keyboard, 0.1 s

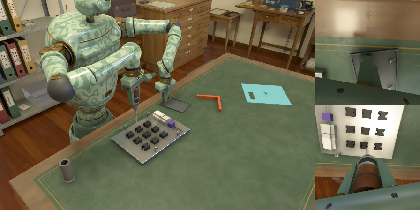R -102 571 876, 1 100 0, -45 0 -89, 38. L 37 753 1144, -1 100 0, 79 1 61, 0. Base. Camera 775, 0 57 82, 100 1 0

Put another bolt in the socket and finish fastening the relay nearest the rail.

R> x10 L> d2 s2
